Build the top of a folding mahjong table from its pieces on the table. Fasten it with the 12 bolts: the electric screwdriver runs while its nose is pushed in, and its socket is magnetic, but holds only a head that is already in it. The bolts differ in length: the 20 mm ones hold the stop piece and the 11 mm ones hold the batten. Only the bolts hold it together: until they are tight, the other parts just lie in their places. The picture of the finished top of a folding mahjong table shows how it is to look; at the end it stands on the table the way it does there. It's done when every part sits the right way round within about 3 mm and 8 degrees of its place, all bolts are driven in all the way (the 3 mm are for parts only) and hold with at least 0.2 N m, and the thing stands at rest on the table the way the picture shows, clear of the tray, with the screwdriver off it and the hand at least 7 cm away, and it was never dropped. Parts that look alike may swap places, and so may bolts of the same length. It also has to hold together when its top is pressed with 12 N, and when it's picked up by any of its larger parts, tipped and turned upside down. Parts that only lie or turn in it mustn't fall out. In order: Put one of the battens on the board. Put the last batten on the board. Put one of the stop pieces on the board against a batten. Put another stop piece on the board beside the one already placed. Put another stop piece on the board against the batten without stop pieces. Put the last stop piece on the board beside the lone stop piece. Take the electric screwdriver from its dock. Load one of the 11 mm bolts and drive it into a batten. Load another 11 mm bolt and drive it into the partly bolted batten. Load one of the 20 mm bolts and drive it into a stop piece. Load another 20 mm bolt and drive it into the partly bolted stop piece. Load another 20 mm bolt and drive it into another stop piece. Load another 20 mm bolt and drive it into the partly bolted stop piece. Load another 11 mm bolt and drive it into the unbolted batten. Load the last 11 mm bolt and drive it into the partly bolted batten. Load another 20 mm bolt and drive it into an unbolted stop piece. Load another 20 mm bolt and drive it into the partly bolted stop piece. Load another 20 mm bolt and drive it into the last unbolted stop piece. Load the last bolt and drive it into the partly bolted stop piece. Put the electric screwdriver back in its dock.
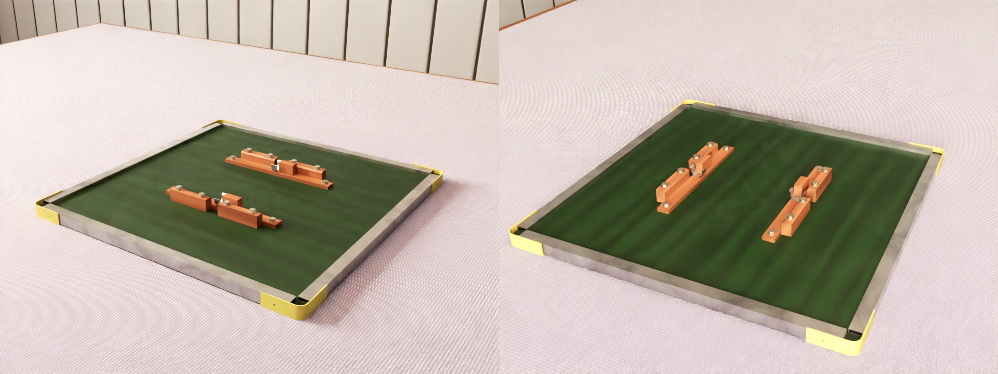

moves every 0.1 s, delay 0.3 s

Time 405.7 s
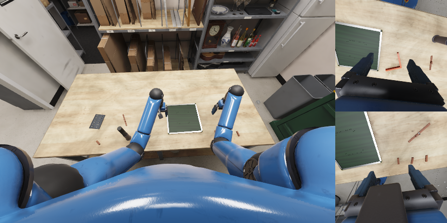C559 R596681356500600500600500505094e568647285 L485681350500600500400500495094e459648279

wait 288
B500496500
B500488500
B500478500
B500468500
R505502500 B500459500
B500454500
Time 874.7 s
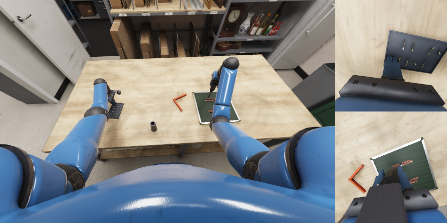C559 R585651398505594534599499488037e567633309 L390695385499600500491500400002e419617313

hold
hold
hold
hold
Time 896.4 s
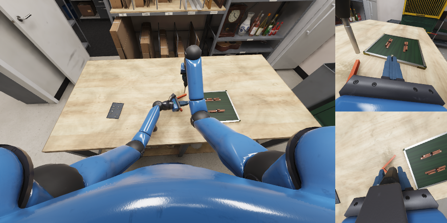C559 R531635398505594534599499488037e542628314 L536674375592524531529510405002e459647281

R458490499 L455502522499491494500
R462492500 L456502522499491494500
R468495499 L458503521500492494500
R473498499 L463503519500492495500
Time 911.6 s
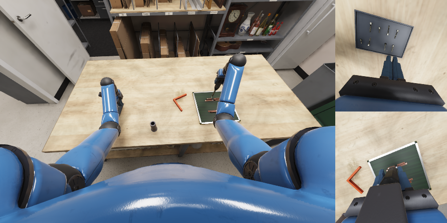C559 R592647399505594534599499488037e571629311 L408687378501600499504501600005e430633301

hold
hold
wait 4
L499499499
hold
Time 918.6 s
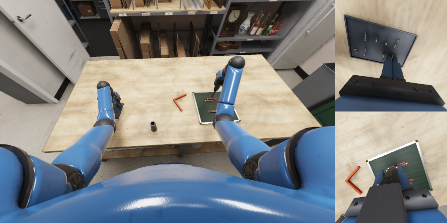C559 R592650399504594534599500488037e571631310 L404695378510599499504501600005e425630304

R502499498 L499503499500500501500
R502499500
R501498502 L499502500500500500495
R499498502
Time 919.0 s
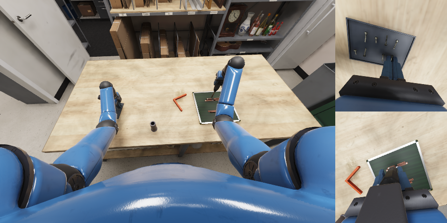C559 R592650398505594534599499488037e570631309 L403695378501600499504501600005e427631303

R498498501
R498498500
R499499499
R499500499
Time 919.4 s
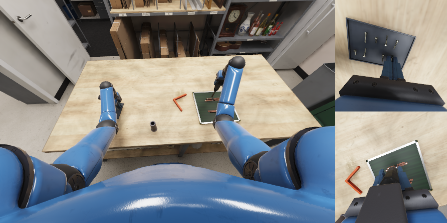C559 R592650399504594534599500488037e570631310 L403695379501600500504500600005e427631303

R499500499
hold
hold
hold
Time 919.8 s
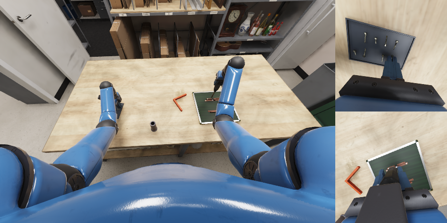C559 R592650399505594534599499488037e570631310 L402695379501600500504500600002e427631303

hold
hold
hold
hold
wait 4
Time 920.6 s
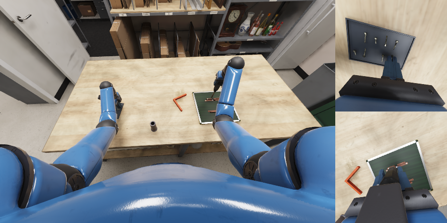C559 R592651399505594534599499488037e570631310 L402695379501600500504500600002e427631303

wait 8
R500499500
R500502500
R500503500
R499503500
R499502500
R500501500
R499500500
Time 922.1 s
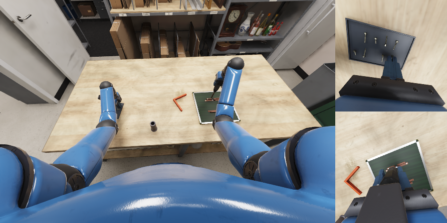C559 R592652399504594534599500488037e570631309 L402695379501600500504500600002e427631303

R499499501
hold
R498498499
R498499497
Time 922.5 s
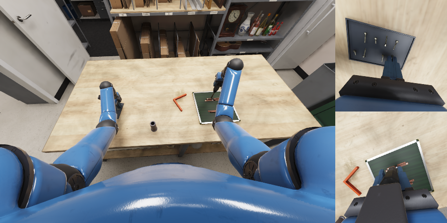C559 R592653399504594534599499488037e570632309 L402695379501600500504500600002e427631303

R500499497
R502499498
R502499500
R501499502
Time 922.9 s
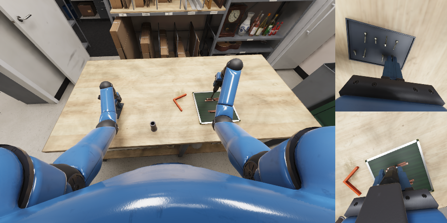C559 R591653399505594534599499488037e570632308 L402695379501600500504500600002e427631303

R499499502
R498499502
R499499500
hold
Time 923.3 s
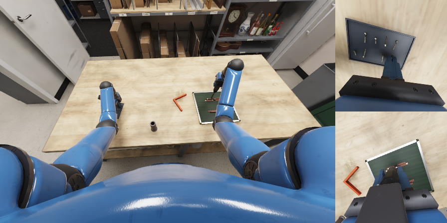C559 R592653399504594534599500488037e570632309 L403695379501600500504500600002e427631303

hold
R499499500
hold
hold
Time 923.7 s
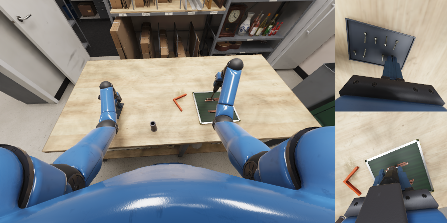C559 R592653399504594534599500488037e570632309 L402695379501600500504500600002e427631303

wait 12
R500500500 L500499499
R500502499 L500496499
R500503499 L503490500503498500500
R500504500 L508485500506496501500
